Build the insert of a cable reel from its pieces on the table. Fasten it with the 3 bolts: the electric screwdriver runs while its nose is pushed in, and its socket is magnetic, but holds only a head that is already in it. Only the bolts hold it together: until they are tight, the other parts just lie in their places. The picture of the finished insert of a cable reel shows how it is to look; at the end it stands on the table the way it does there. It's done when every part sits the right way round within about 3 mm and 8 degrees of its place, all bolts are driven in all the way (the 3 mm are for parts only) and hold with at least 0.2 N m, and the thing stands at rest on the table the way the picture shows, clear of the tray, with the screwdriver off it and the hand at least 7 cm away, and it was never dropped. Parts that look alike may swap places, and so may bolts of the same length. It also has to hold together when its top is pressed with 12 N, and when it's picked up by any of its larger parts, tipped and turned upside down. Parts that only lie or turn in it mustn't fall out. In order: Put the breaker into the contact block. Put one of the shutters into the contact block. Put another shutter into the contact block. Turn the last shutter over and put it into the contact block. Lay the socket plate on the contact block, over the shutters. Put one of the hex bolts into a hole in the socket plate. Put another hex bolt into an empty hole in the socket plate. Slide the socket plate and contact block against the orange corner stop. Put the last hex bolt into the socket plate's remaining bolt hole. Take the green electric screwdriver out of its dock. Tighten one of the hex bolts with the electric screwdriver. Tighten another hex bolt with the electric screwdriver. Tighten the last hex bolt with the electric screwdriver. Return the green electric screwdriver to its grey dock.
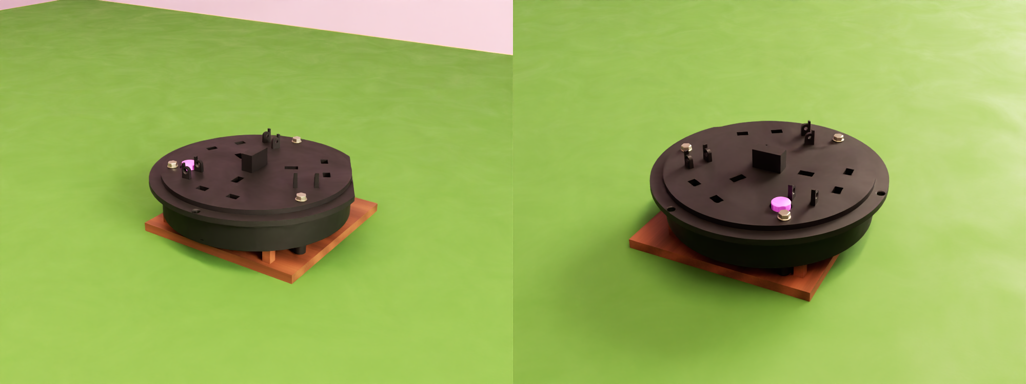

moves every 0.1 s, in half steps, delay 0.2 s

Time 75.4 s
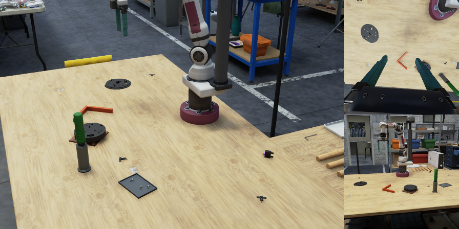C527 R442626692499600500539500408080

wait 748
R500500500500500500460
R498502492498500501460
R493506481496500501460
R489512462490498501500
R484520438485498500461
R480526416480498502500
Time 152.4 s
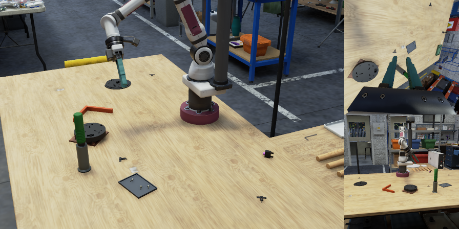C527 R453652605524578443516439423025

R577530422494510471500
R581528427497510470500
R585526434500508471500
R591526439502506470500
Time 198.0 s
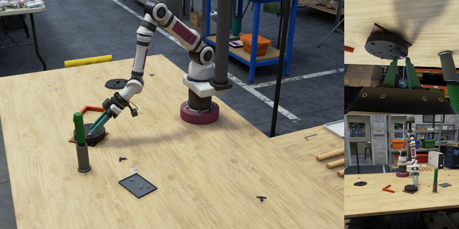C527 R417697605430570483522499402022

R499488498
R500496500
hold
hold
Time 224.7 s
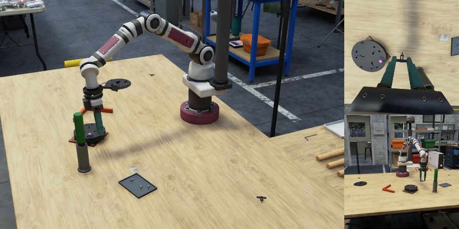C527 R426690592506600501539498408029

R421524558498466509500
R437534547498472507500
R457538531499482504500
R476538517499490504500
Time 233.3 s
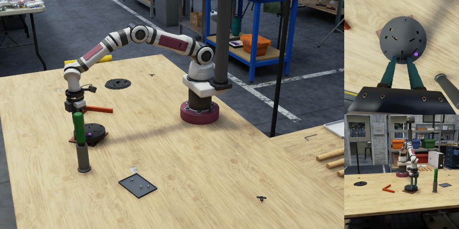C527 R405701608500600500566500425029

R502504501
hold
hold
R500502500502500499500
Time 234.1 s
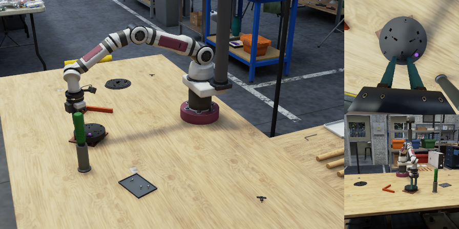C527 R405702608501600501566500425029

R500502500500500500515
R500502500500500500506
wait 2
R500500500
R500490500
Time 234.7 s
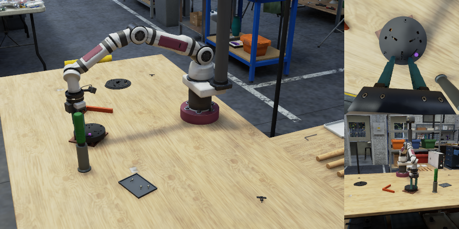C527 R405702608501600500566500425036

R500480500
R500474500
R500476500
R498484501
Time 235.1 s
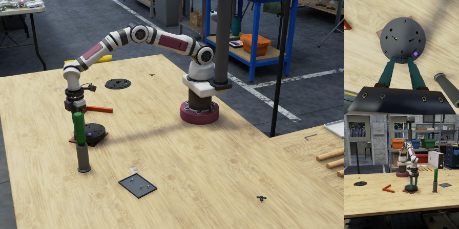C527 R405700608500600501566500425035

R498494501
hold
hold
hold
hold
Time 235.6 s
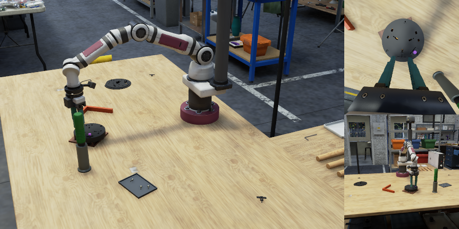C527 R405697608501600501566500425035

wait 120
R502500499
R508496498
R517492493501498498500
R536492481503496495500
R556494469506494492505
R576496461507494490500
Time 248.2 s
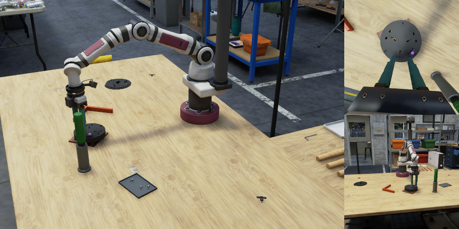C527 R407696607501600501567500426035

R593498454509492487500
R600500450509490487500
R602504448509488489500
R605504445510486491500
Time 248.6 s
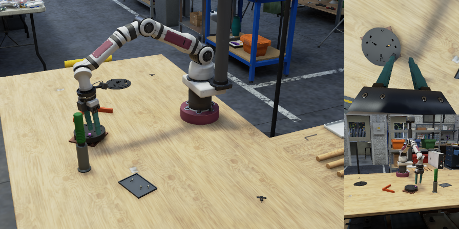C527 R424695598508599507571499429040

R607504444510484491500
R609504444510484493500
R607504444509484493500
R604504443507482496500
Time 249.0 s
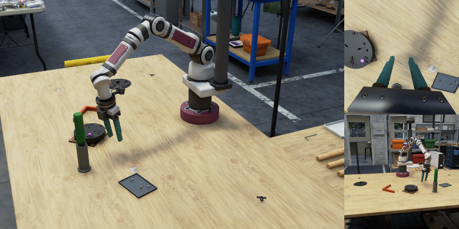C527 R445696587512598515578500437040

R600504442506482498500
R600502442504482499500
R600502444504482499500
R600502444502482501500
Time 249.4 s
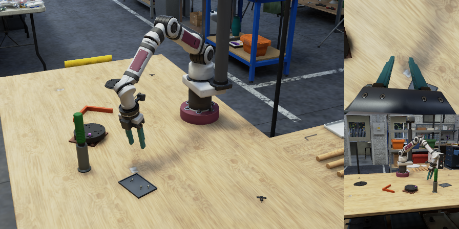C527 R466697575510597522585503448040

R599504445501482502500
R600506444499482502500
R602506443497482503500
R604506441495484504500
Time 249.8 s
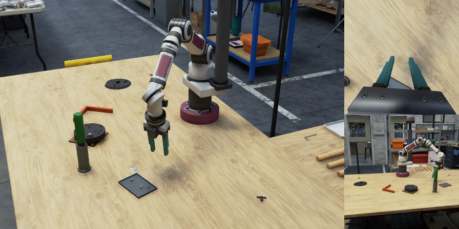C527 R487697564505597525591506459040

R603506439492484502500
R603504437490484503500
R603502437488486503500
R605504439486488502500
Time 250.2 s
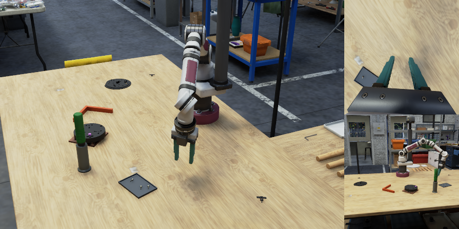C527 R508698552499597523595508471040

R604504441485488500500
R603506439484490501500
R603508437481492499500
R606508434480492497500
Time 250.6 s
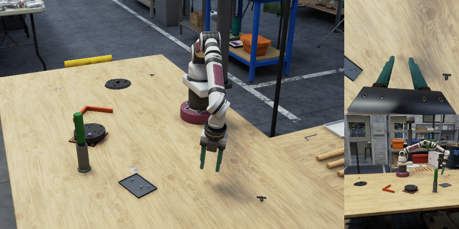C527 R529699540494599514597509479040

R603506433479492498500
R603506437478494496500
R595506441477496494500
R581510450479498493500
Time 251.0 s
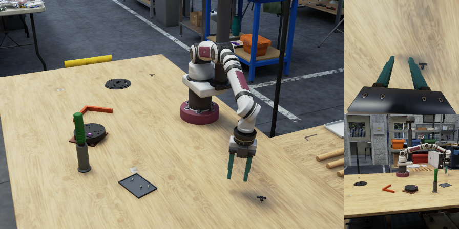C527 R550700527494600501598507483040

R561514460482498495500
R538516472488498495500
R518514484
R508510491
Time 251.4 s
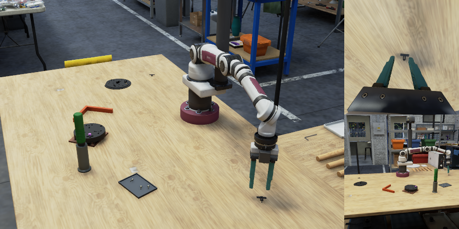C527 R565702519497599489599502484040

R503504495498500499500
hold
hold
hold
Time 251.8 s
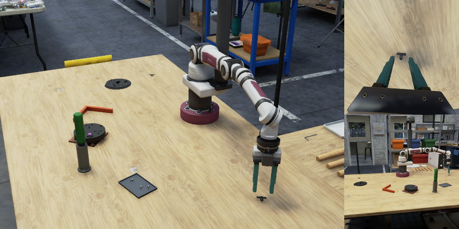C527 R567704517498599487599500485040

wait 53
R498504501
R498508501
R498516501
R499524502
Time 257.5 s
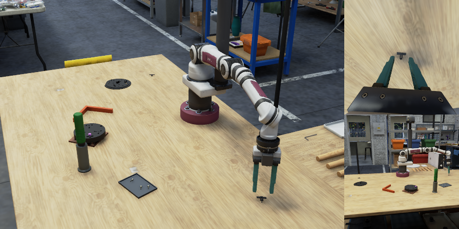C527 R566704517498599487599500485040

R499526502
R498524501
R500516500
R500508500
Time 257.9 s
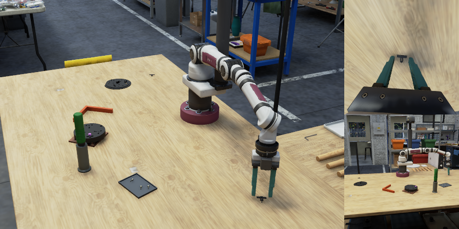C527 R566709518498599487599500485040

R502504499
hold
R499502498500500500460
hold
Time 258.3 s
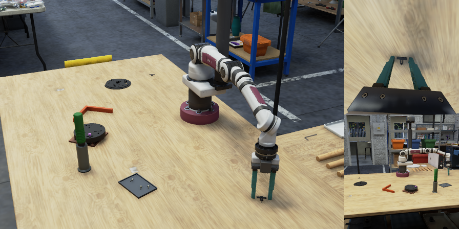C527 R566711518498599487599500485040

hold
hold
hold
hold
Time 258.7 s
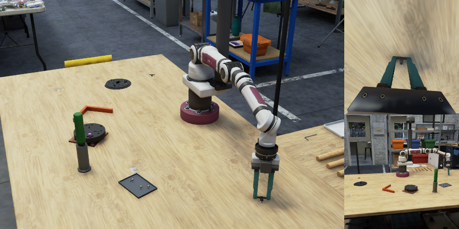C527 R566711517499599487599500485030

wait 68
R500498500
R500490500
R498478501
R493462504
R481456514504504501500
R467456528509508504500
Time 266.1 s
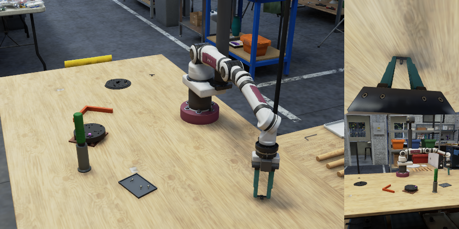C527 R566709517498599487599500485029

R448464542514512504500
R426476555518516503500
R410488563520520503500
R403496569522524504500
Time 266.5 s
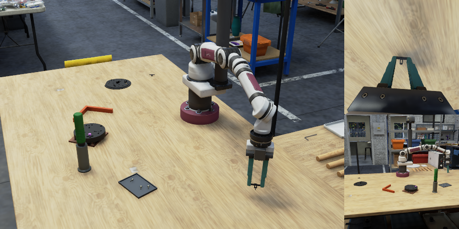C527 R560700522496600491598502480029

R402498572520526505500
R402496570518526503500
R402494570515528502500
R403494567515530502500
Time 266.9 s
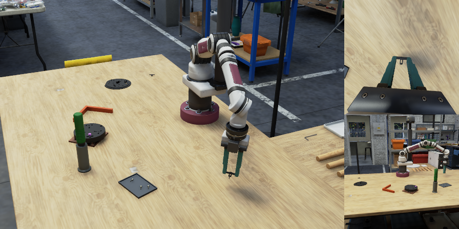C527 R540699535495600505593506465029

R404494565513530502500
R406494564513530501500
R406494564511532501500
R408496564509536502500
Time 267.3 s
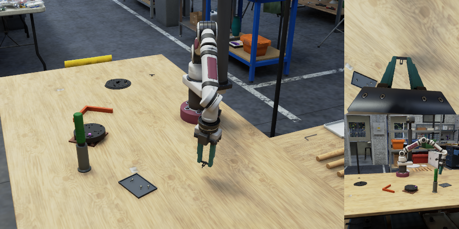C527 R523697548496599513586510450029

R408498564507536502500
R406496564506536500500
R406494563504538501500
R407494560502540501500
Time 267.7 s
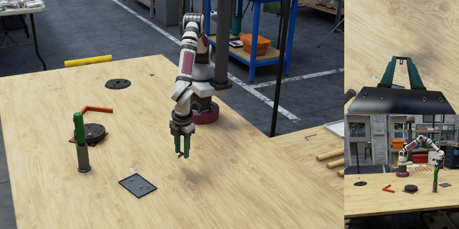C527 R501696562501598519569513429029

R406494558501540502500
R409494560501538504500
R408496562499538504500
R407496560497540505500
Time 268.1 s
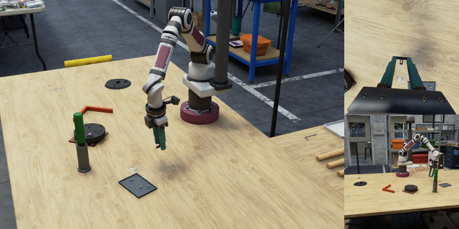C527 R482695575507598519548513413029

R406496558495540506500
R405498559496540507500
R405498559496538507500
R403498559495538510500
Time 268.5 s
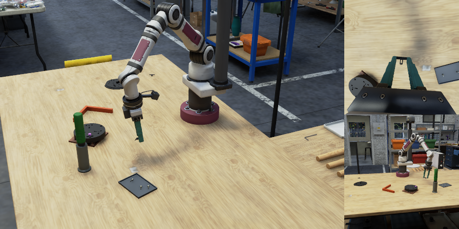C527 R463694587510599514521511403029

R402498557495538510500
R400496558495536512500
R403498555493534512500
R414506550493530512500
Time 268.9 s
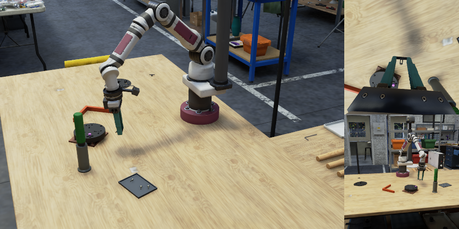C527 R444694599508599507494507400029

R432516540496524509500
R454522528498516509500
R471526517498510507500
R485524506
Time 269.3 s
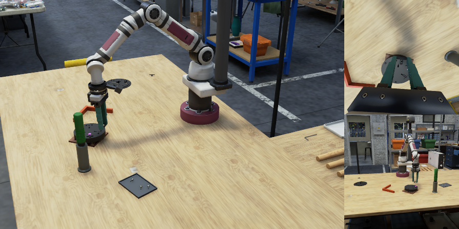C527 R427695609502600501472502404029

R494518502
hold
hold
hold
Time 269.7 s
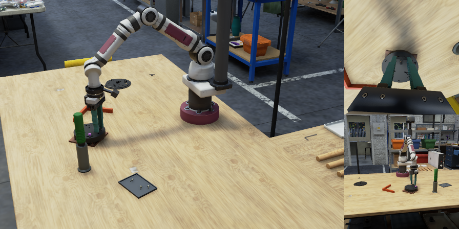C527 R423699612500600500468500405029

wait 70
R500502500
R500506500
R501508502
R501510502
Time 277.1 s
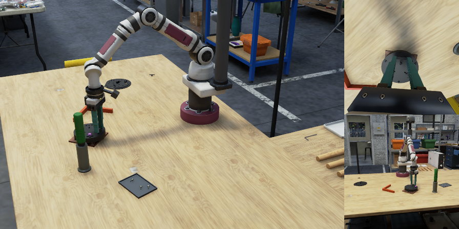C527 R423700612500600500468500405029

R500510500
R500508500
R500506500
R501504502
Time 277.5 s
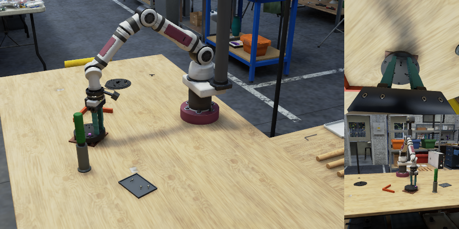C527 R423702612500600500468500405029

hold
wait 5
R501502502500500500515
R501502502500500500506
hold
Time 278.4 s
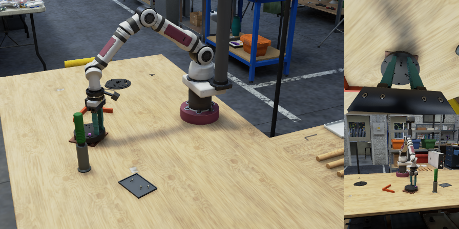C527 R423702612499600500468500405029

hold
R500500500
R501490502
R501478502
R500472500
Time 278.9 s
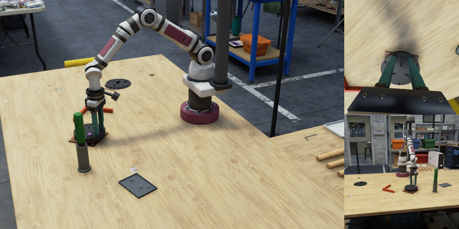C527 R423702612499600500468500405035

R498476499
R499486498
hold
hold
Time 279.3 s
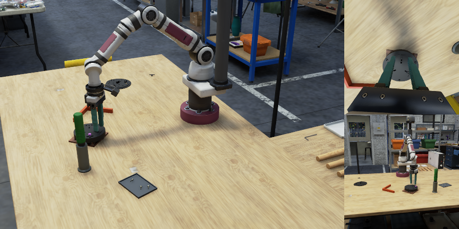C527 R423697612499600500468500405035

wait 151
R500496506
R498494515500504500500
R497492534499508498500
R497494555499512498505
